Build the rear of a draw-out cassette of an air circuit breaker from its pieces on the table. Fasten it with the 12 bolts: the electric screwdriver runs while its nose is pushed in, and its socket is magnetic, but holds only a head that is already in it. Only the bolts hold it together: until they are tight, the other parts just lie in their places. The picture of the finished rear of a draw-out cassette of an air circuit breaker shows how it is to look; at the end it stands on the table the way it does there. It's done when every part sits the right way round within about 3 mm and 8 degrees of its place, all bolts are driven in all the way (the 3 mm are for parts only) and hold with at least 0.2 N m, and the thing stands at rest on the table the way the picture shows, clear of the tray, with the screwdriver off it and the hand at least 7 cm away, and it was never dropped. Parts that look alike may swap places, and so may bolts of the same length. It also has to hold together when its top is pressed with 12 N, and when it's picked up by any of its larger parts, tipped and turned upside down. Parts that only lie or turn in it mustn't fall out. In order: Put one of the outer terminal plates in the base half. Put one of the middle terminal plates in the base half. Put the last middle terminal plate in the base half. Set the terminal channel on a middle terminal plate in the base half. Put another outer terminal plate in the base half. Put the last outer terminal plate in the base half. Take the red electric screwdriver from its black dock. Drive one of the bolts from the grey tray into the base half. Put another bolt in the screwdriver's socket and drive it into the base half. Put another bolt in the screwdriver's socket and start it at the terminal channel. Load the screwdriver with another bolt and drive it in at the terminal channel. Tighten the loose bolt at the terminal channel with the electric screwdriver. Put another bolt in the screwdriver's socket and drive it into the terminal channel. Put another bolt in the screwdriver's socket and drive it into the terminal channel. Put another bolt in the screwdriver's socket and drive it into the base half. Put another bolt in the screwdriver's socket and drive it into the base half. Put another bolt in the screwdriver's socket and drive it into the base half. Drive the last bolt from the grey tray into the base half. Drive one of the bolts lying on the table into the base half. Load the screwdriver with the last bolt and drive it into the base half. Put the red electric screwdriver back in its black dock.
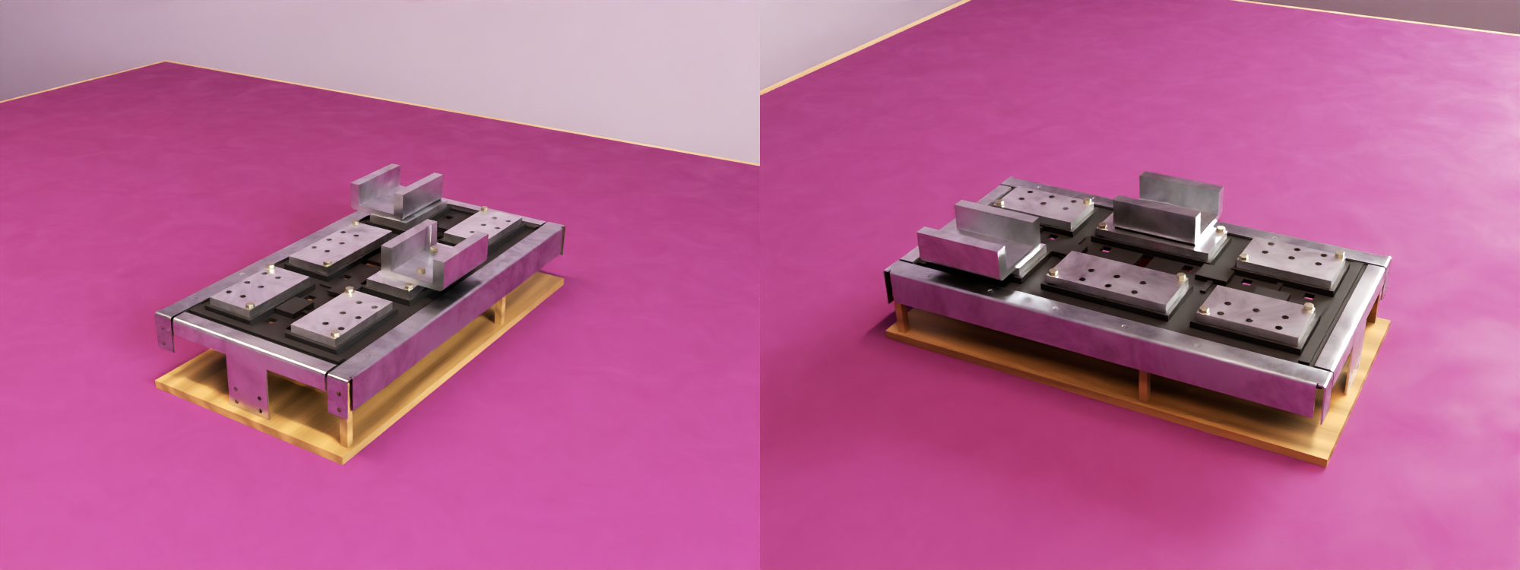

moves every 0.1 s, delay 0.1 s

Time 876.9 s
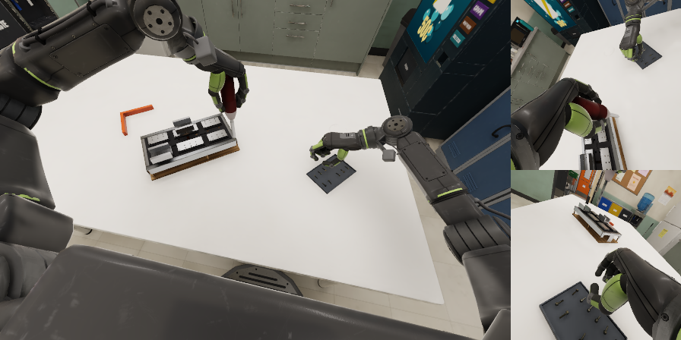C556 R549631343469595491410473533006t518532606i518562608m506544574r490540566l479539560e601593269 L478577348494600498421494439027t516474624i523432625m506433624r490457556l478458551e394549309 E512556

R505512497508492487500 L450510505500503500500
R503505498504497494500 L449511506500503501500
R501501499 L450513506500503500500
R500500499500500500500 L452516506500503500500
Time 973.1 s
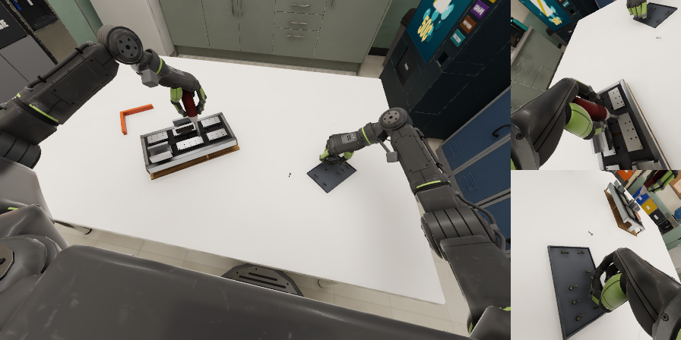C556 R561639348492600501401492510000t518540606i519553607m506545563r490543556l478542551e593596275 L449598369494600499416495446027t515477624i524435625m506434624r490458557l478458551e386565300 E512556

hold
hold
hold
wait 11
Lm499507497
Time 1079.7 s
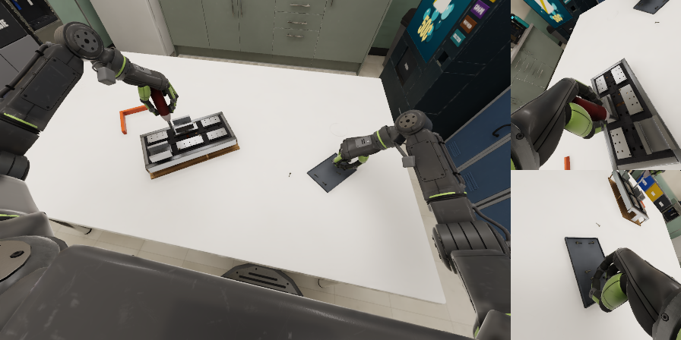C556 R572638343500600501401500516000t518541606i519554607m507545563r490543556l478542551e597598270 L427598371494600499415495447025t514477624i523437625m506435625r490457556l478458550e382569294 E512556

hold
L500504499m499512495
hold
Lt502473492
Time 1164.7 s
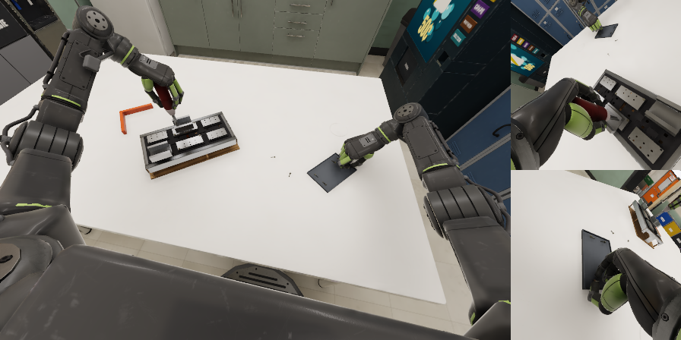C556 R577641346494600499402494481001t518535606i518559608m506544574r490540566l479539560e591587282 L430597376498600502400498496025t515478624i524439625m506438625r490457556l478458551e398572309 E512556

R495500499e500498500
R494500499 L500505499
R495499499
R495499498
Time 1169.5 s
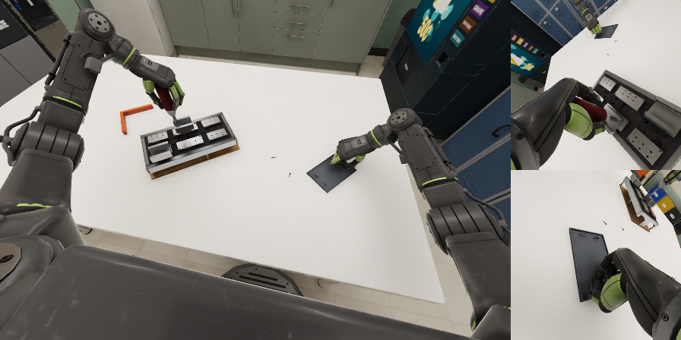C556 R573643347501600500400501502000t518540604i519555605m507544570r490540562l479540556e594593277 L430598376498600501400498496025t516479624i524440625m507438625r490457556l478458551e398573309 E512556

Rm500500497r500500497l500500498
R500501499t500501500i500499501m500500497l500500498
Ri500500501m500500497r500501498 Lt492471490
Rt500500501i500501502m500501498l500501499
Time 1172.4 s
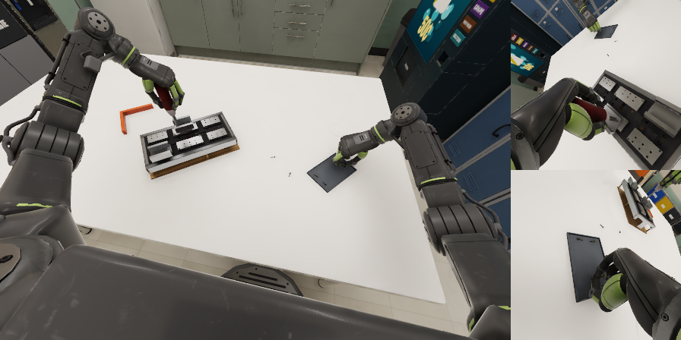C556 R573638347501600500400501502000t518541606i519554607m507545563r490543556l478542551e593594277 L430597376498600501400498496025t515479624i524440625m506438625r490457556l478458551e398573309 E512556

R500499499 Lt493471491
Lm500513495
hold
hold
Lm499512495
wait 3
R500499500
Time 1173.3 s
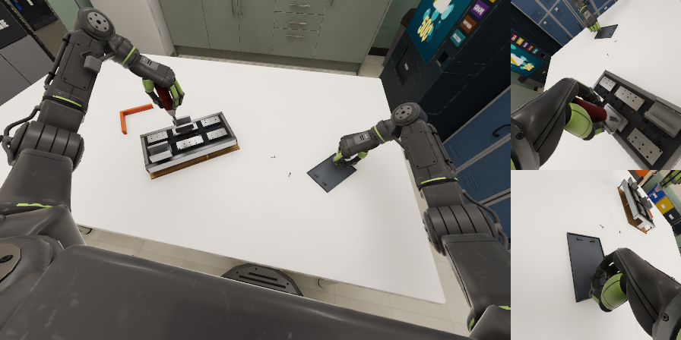C556 R573638347501600500400501502000t518541606i519554607m507545563r490543556l478542551e593594277 L430597376498600501400498496025t515479624i524440625m507438625r490457556l478458551e398573309 E512556

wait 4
Lt494471491
hold
hold
Rt501503499i501495497
hold
hold
hold
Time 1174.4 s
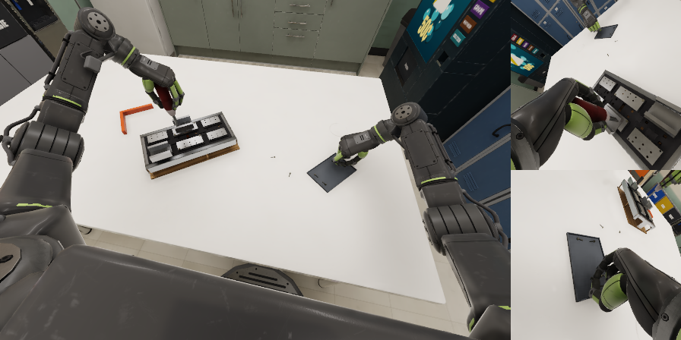C556 R573638347501600500400501502000t518541606i520554607m507545563r490543556l478542551e593594277 L430597376498600501400498496025t515479624i524440625m507438625r490457556l478458551e398573309 E512556

hold
Lt494472491i498510496
L500502500t493475493i498509497m499510496
L501500499t495483496i499506498m499507497
Lt498495499i500502499m500502499
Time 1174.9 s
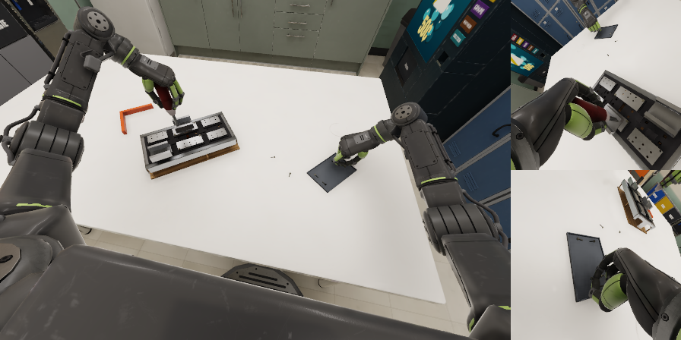C556 R573638347501600500400501502000t518541606i520554607m507545563r490543556l478542551e593594277 L431597376498600501400498496025t515479624i524440625m507437625r490457556l478458551e398572309 E512556

Lt500501500i500499500m500499500
Lt500503500i500496500m501497500
L500502499t499504500i500493500m500493500r500500501
Li500488500m500490500r500502505l501502503
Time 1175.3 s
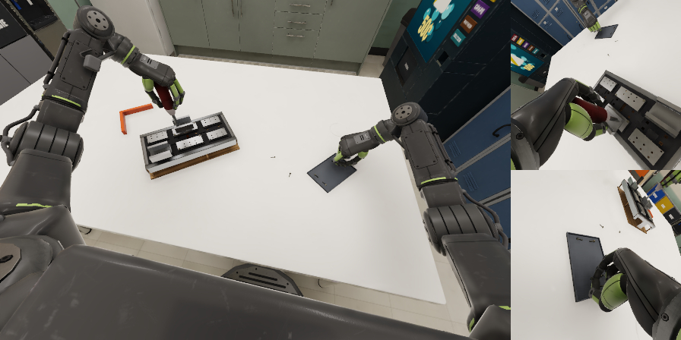C556 R573638346501600500400501502000t518541606i520554607m507545563r490543556l478542551e593594276 L431597376498600502400498496031t516482624i524438625m507435625r490457556l478458551e398572308 E512556

Li500491500m499493500r500501505l501502505
Lt499500500i499495500m499497500r500502509l500501504
Lt499499500r500500507l500501502
L498502499500500501500t499498500r500501506l500500502
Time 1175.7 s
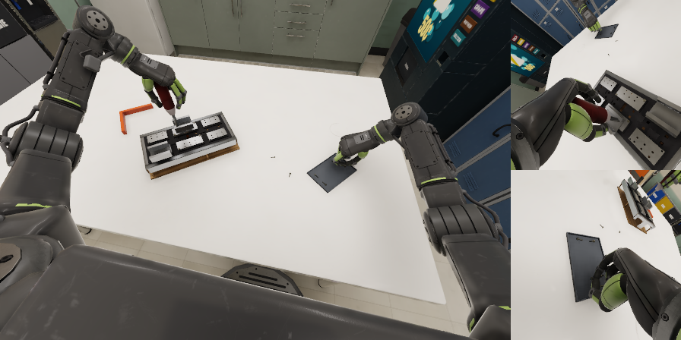C556 R573638346501600500400501502000t518541606i520554607m507545563r490543556l478542551e593594276 L431597376498600502400498496042t515484624i524428625m506427625r490459563l479460555e398573308 E512556

L497502499500500502500t499498500r500501506
L498502499500500503500t500498500r500501503l500500502
L499503499t500498500r500501500l500500502
hold
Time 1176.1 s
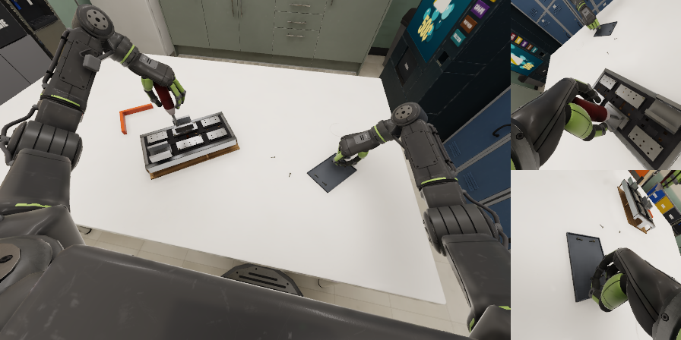C556 R573638346501600500400501502000t518541606i520554607m507545563r490543556l478542551e593594276 L430597376495600503400495496040t514483624i523428625m506428625r490460569l478461558e398572308 E512556

Lr500500498
Li500504500m500505500l501500501
Lt501500500
Li500504500m500505500
Li500504500m500505500
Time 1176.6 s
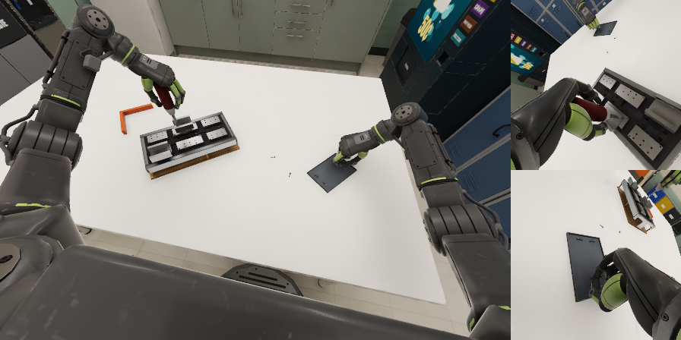C556 R573638346501600500400501502000t518541606i520554607m507545563r490543556l478542551e593594276 L430597376495600503400495496036t515482624i523430625m506431625r490460567l479461559e398572308 E512556

Li500504500m500505500
Li500504500m500505500
Li500504500m500500499
L499502498t500495500i500501500m500503499r500500499
Lt500488499i500503499m500506498r500500497l500500498
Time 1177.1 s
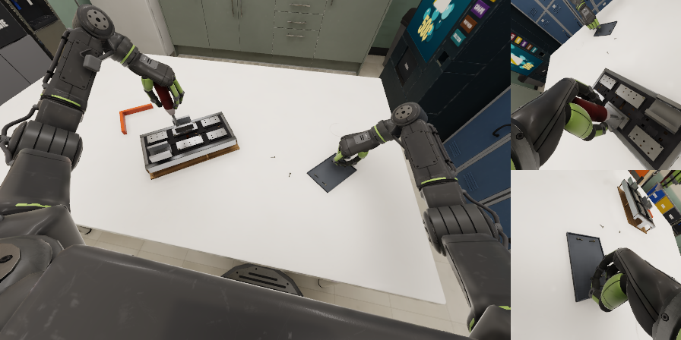C556 R573638346501600500400501502000t518541606i520554607m507545563r490543556l478542551e593594276 L430597376495600503400496496032t516482624i524435626m506434626r490460567l479461559e398572308 E512556

Lt501482497i499506498m500509497
Li499508497m499510496r500500497l501500497
Lr500500497
Lt500487497r500500497l501499498
Li499507498r500500497l500500498
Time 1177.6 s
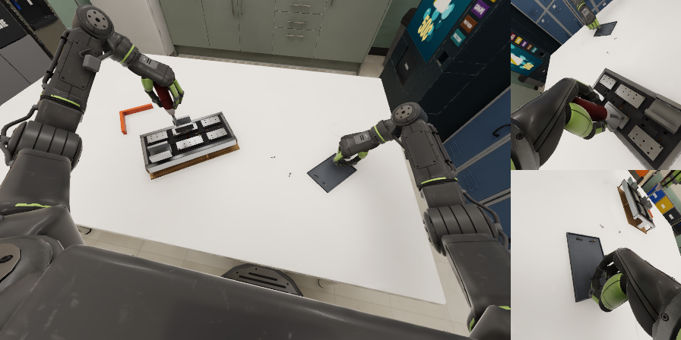C556 R573638346501600500400501502000t518541606i520554607m507545563r490543556l478542551e593594276 L430597376496600503400496496027t516477624i524436625m505436625r490460563l479460556e398572308 E512556

Lr500500497l500500498
Lr500500497l500500498
Ll500499498
Lr500500497l500499498
Ll500499498
Lr500499497
hold
Ll500499499
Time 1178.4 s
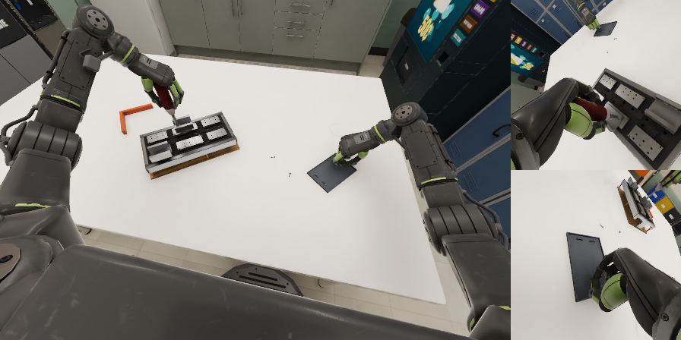C556 R573638346501600500400501502000t518541606i520554607m507545563r490543556l478542551e593594276 L430597376496600503400496496027t516477624i524436625m505436625r490460559l478459552e398572308 E512556

Lr500499498
hold
hold
Lr500499499
hold
Lt499487497
Lr500499499
hold
Lt500487497
Lr500499499
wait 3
Lr500499499
hold
Lm501509497
hold
Lr500499499
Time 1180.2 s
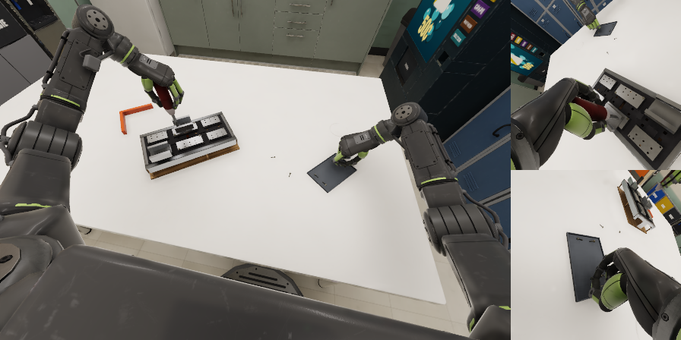C556 R573638346501600500400501502000t518541606i520554607m507545563r490543556l478542551e593594276 L430597376496600503400496496027t515477624i524436625m506436625r490458557l478458551e398572308 E512556

hold
hold
hold
hold
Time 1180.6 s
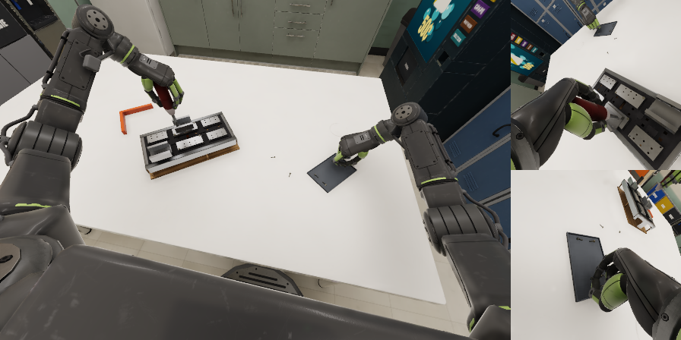C556 R573638346501600500400501502000t518541606i520554607m507545563r490543556l478542551e593594276 L430597376496600503400496496027t515478624i524436625m507435626r490458557l478458551e398572308 E512556

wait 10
Lm499509496
Lt501487497
hold
hold
hold
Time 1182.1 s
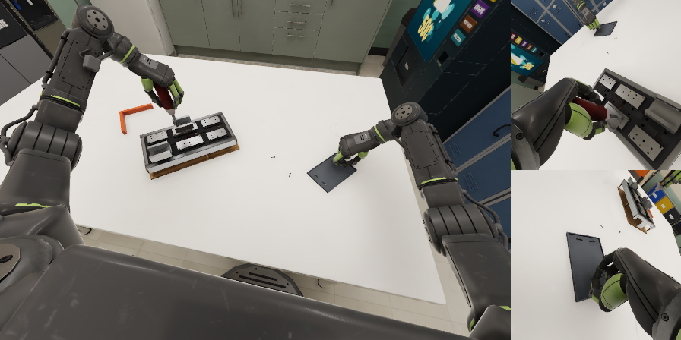C556 R573638346501600500400501502000t518541606i520554607m507545563r490543556l478542551e593594276 L430597376496600503400496496027t516477624i524436625m506436625r490458557l478458551e398572308 E512556

hold
R499498499
R498496499499501502500
R496494499499502503500 L500501498
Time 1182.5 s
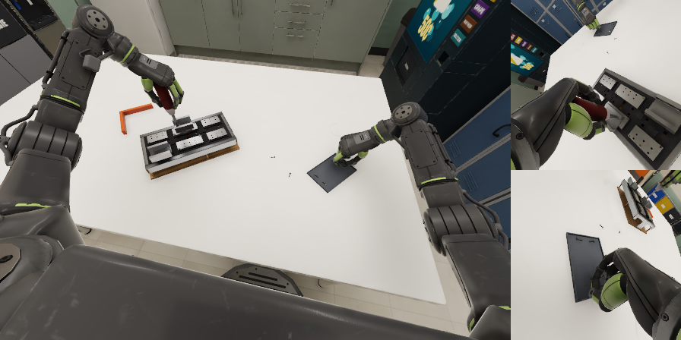C556 R573638346500600500400500502000t518541606i520554607m507545563r490543556l478542551e593594276 L430597376496600503400496496027t516477624i524436625m506436625r490458557l478458551e398572308 E512556

R494490499498504506500 L500500499
R491487498496506509500 L500498499500500500500
R490486498494509512500 L501495499
R489487498492510513500 L501491499
